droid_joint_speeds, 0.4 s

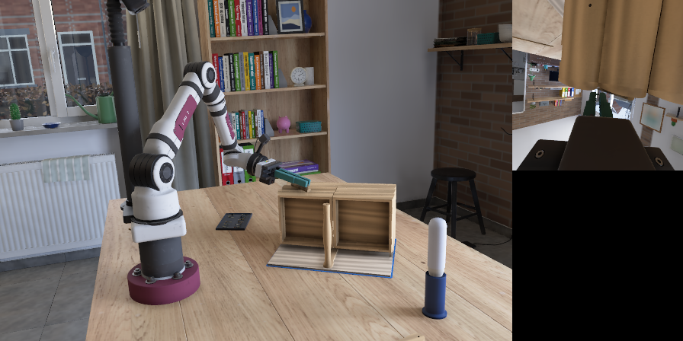R joints -47 42 115 -108 96 -55, 403 89 193, 64 -73 -23, 74 67 -3, 6. Camera -18 -1036 523, 24 94 -23, 96 -26 -6

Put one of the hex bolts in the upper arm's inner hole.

[-0.01, 0.01, 0.00, 0.00, 0.00, 0.01, 1.00]
